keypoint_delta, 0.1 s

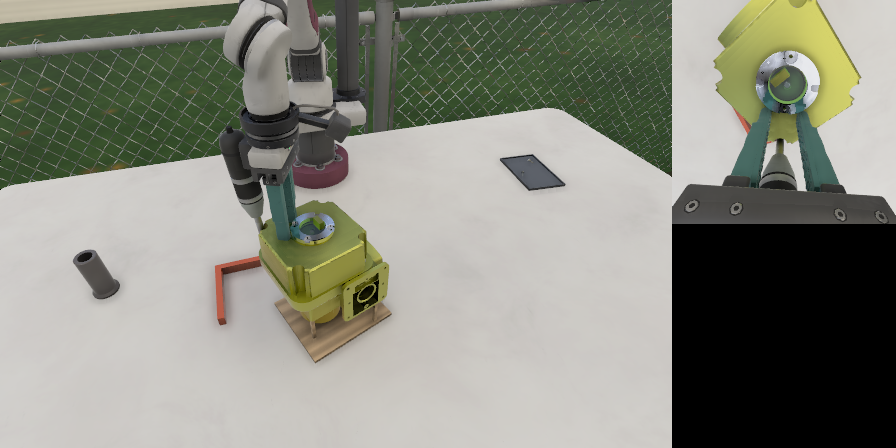R -84 354 415, 0 100 0, -17 0 -99, 28. Camera 561, -2 65 76, 100 4 0

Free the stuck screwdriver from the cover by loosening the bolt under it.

R492510500526496499529499508
